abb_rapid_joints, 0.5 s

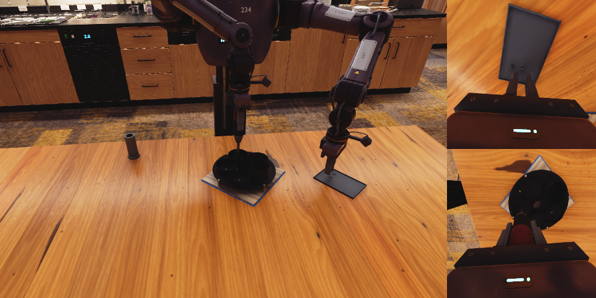R joints 120 9 -124 114 -53 17 -86, 381 -16 941, 0 0 -100, 99 12 0, 37. L joints 85 51 -113 90 -62 -4 -3, 476 292 795, 0 -1 -100, 74 -67 0, 14. Torso joints 740. Base. Camera 1251 -133 1420, -83 6 -55, 8 100 -1
T_ROB_R: MoveAbsJ [120.1,9.4,-123.6,114.0,-53.1,16.6,-85.7], vmax, fine, tool0;
T_ROB_R: g_MoveTo 37.5;
T_ROB_L: MoveAbsJ [84.6,51.0,-113.5,90.2,-62.2,-3.5,-3.4], vmax, fine, tool0;
T_ROB_L: g_MoveTo 14.3;
Set_torso [740.5];
Set_base [0.0,0.0,0.0];

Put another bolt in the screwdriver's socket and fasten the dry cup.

T_ROB_R: MoveAbsJ [119.6,9.2,-124.0,113.8,-52.8,15.9,-85.8], vmax, fine, tool0;
T_ROB_R: g_MoveTo 27.5;
T_ROB_L: MoveAbsJ [84.6,50.9,-113.4,90.1,-62.3,-3.4,-3.4], vmax, fine, tool0;
Set_base [0.0,0.1,0.0];
